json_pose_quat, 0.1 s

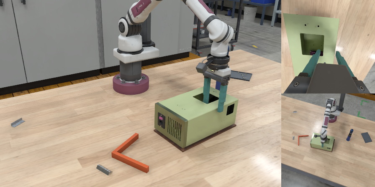R 485 59 116, 1 0 -100, 100 10 1, 54. Camera 1120 -579 583, -78 44 -44, 49 87 0
{"arm": {"position": [0.485, 0.059, 0.116], "rotation": [0.003, 0.671, 0.741, 0.003], "gripper": 0.054}}

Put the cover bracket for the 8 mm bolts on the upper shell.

{"arm": {"position": [0.482, 0.040, 0.149], "rotation": [0.000, 0.684, 0.729, -0.002], "gripper": 0.064}}
